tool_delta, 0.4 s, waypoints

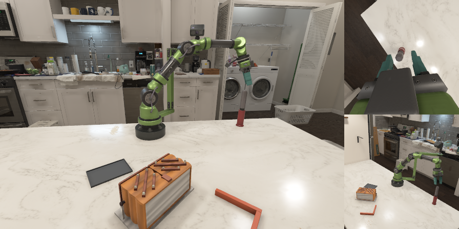R 442 139 971, 32 94 -10, -26 -1 -96, 52. Camera 417, 0 33 94, 100 0 0

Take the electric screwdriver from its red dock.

R497484510509500478500
